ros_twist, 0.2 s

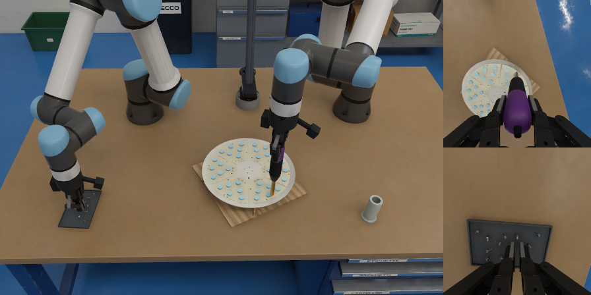R 550 -561 44, 1 0 -100, 100 0 1, 6. L 542 35 265, 0 0 -100, 93 -38 0, 35. Camera 1305 -138 1034, -71 2 -70, 2 100 0

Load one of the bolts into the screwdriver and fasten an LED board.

right_twist: {linear: {x: 0.000, y: 0.000, z: 0.000}, angular: {x: 0.00, y: 0.00, z: 0.00}}
right_gripper: {position: 0.008}
left_twist: {linear: {x: 0.000, y: 0.000, z: 0.000}, angular: {x: 0.00, y: 0.00, z: 0.00}}
left_gripper: {position: 0.025}
